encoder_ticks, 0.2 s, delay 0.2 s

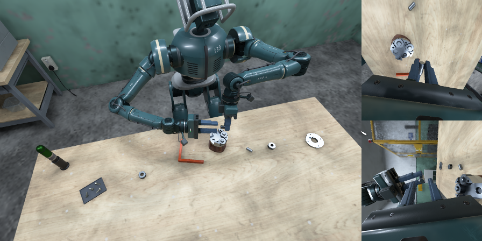R joints 40 54 -55 116 140 -22 -1, 438 -40 219, 28 96 0, 22 -7 -97, 32. L joints 102 22 -90 107 83 -84 160, 451 12 225, 33 -9 -94, 90 -26 34, 15. Torso joints 333. Base. Camera 875 -250 907, -59 8 -80, 21 98 -5
2507,2657,1418,3372,3643,1802,2041,32,3207,2303,1026,3270,2996,1089,3864,15,333,0,0,2048

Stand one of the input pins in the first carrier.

2540,2619,1380,3357,3614,1831,2066,32,3208,2303,1026,3270,2996,1089,3864,0,333,0,0,2048
